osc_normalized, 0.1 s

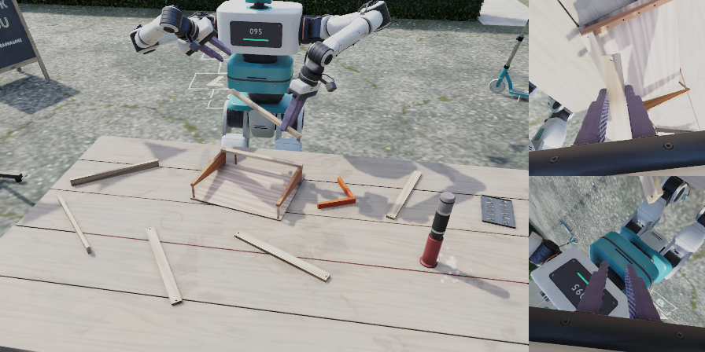R 358 -78 384, -66 44 -61, 4 -78 -62, 27. L 527 169 212, 8 -36 -93, 89 -39 23, 25. Base. Camera 1807 294 875, -82 -13 -56, -16 99 0

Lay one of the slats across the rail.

[0.002, -0.006, 0.003, 0.000, 0.000, 0.000, 0.58, 0.066, 0.000, -0.109, 0.132, 0.054, 0.088, 0.77, 0.000, 0.000, 0.000]
